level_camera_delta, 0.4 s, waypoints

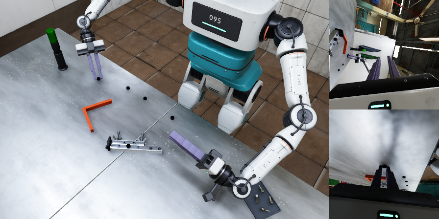R -313 942 1004, 24 71 -67, 94 0 34, 16. L 34 735 515, -78 -35 51, 8 -87 -48, 26. Base. Camera 1723, 1 76 65, 100 -1 0

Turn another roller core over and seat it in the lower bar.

R504441474496511471494 L440502551451498520500 B500500500
